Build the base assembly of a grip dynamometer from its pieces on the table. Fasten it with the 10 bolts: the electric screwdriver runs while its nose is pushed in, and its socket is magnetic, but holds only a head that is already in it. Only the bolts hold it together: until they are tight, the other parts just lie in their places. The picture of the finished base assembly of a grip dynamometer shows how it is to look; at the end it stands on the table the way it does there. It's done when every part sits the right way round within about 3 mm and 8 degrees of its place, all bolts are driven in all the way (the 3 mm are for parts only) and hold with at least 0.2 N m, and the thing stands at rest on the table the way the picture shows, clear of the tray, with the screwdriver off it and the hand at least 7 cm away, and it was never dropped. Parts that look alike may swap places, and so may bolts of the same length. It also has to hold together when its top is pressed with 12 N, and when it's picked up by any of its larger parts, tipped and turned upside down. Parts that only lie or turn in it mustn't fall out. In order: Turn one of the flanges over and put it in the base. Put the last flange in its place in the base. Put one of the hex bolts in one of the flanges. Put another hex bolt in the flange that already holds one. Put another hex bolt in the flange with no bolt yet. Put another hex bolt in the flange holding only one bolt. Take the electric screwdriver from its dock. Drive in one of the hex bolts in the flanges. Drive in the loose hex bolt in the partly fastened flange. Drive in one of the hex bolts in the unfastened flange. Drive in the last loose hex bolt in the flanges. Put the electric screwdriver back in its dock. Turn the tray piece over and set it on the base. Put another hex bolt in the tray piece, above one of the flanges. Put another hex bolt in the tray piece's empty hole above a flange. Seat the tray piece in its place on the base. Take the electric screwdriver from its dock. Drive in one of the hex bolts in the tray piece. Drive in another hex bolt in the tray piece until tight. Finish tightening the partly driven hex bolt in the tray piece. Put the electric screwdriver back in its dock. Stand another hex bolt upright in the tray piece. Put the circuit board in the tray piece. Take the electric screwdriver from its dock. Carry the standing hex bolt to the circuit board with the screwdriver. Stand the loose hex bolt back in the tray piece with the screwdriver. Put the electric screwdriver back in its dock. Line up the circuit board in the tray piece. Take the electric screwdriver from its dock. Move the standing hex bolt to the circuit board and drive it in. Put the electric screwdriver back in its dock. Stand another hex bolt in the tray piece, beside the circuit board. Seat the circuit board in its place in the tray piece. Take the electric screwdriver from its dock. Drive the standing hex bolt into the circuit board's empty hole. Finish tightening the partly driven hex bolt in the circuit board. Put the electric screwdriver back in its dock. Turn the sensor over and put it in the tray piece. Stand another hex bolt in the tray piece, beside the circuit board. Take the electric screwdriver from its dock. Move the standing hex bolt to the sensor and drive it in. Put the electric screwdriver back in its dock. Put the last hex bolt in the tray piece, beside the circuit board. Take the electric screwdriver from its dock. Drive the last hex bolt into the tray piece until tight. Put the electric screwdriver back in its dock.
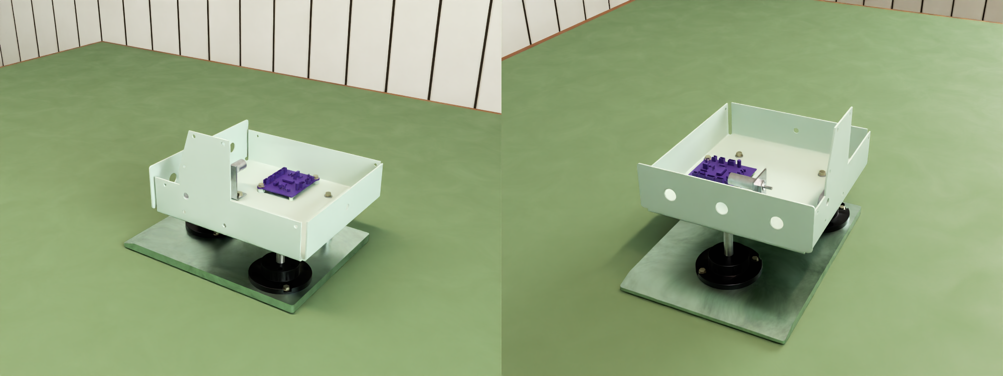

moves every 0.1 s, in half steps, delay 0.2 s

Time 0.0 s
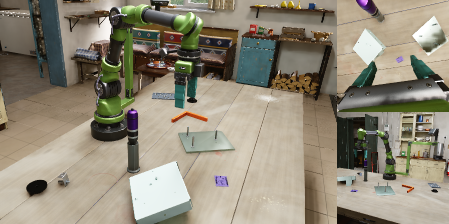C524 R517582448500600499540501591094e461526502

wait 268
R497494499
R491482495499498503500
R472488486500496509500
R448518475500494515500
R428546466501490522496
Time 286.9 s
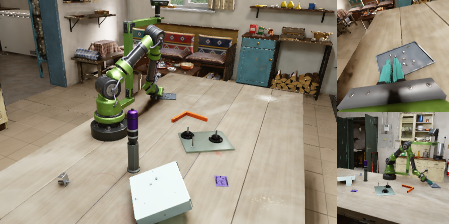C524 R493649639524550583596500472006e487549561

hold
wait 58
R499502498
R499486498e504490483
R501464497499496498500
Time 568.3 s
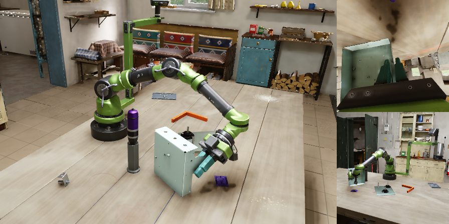C524 R524634424433557452559500419017e508569497

hold
R500500500500500500483
hold
hold
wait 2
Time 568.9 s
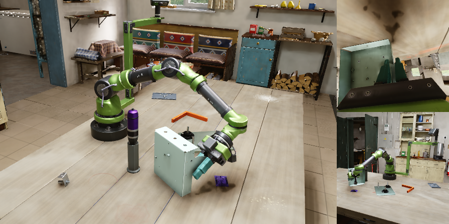C524 R524634424433557452559500419007e508569497

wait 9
R501498502
R501490502
R500482500
R499474498
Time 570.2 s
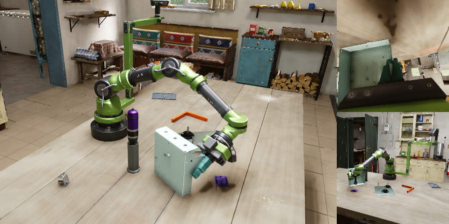C524 R524634424434557452559500419006e508569497

R499474498
R500482500
R501490502502500506500
hold
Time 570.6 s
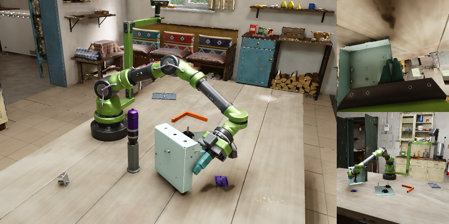C524 R524630424434558452559499419006e507567498

hold
hold
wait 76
R501494506503496503500
R501484517506490499500
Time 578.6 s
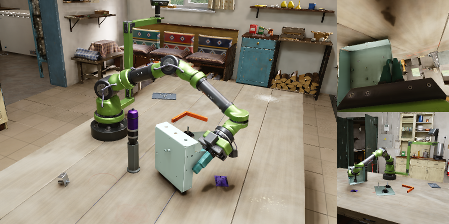C524 R524630424434557452559500419006e507567498

R501480537511480495500
R501486563517468488500
R501494582524456485500e429392542
R503496592527450486500
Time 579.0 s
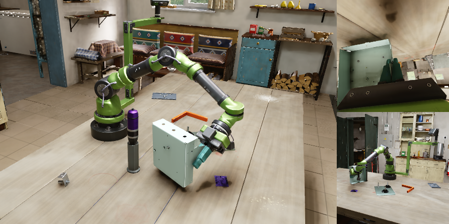C524 R525627434450567446574501433006e501554504

R501494593529448487500
R501494593530446489500
R501492589532446493500
R502490584532446497500
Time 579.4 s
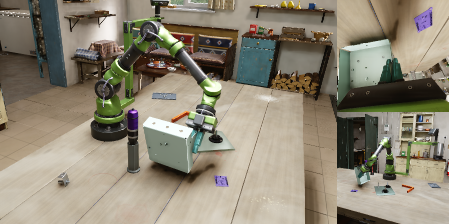C524 R525627451478581446593501463006e483534511

R501488582532446499500
R499490583531446502500
R500492581531446506500
R500492576532446508500
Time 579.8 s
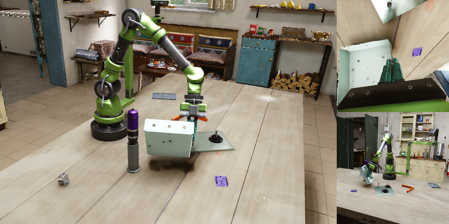C524 R526626471502594465600501509006e467526513

R501492572531446511500
R499492572530444513500
R501490572528444519500
R501488567526444519500
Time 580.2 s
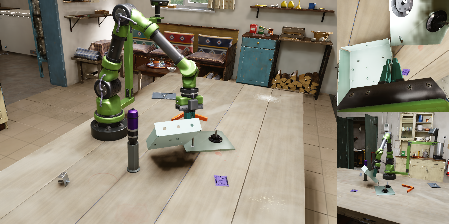C524 R526625485505599487590501543006e462524513

R501488563525444522500
R503490562521444524500
R505488561518444527500
R508486560516444528500
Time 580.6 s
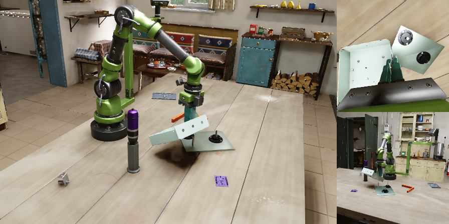C524 R526623499491599506565501576006e466526511

R511486556515444529500
R513486555510444528500
R516486556506446530500
R520486557503446532500
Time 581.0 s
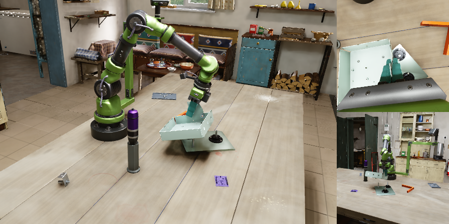C524 R528620513465593507522501597006e477531509

R520492552503448532500
R519500544501456528500
R514512531500468520500
R508524514500484509500
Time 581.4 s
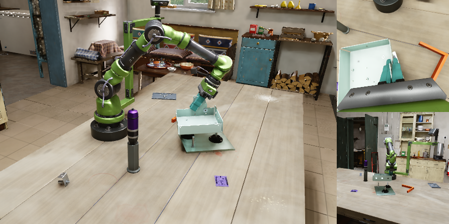C524 R533620523445583493486499599006e492541513

R503526503
hold
hold
R499496498495500498500
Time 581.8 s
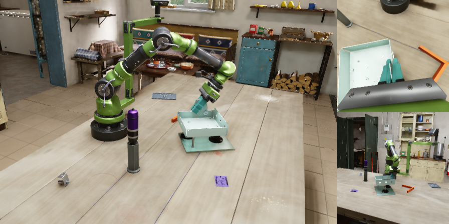C524 R533624524443582491482498598006e497545514

hold
R502498499495500498500
hold
hold
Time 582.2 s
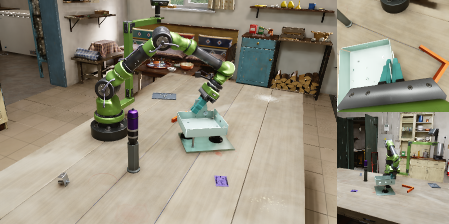C524 R533624524444582490482500598006e496545515

R500496500
hold
hold
hold
R502496499495500498500
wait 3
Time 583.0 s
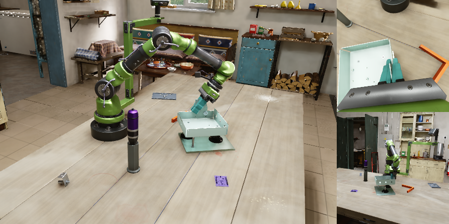C524 R533624524445583489482501598006e496544515

R500498500
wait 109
R502504499
R502512499
R500514500496502500500
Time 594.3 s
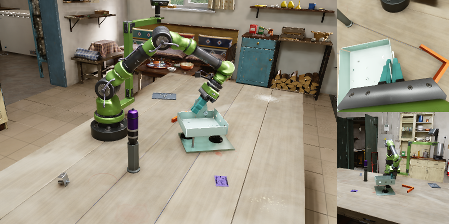C524 R533625524445583489482501598006e496545515

R500512500
R502508499
R502506499
R502504499
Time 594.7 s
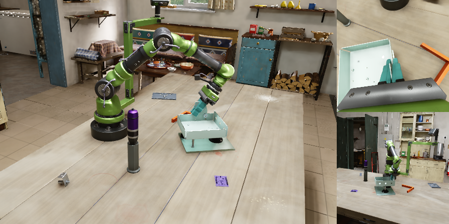C524 R533628524445583489483501599006e497546515

R500502500
hold
hold
R502498499
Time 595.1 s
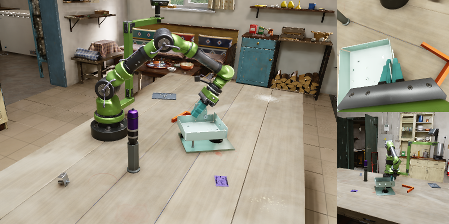C524 R533629524445583489483501599006e498546515

hold
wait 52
R500502500500500500514
R500502500500500500511
hold
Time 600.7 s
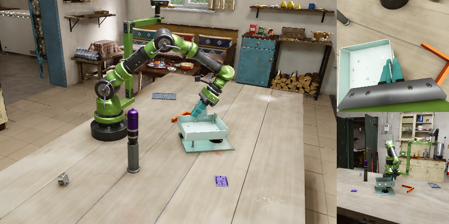C524 R533629524444582490483501599006e498547515

hold
hold
hold
R503496501
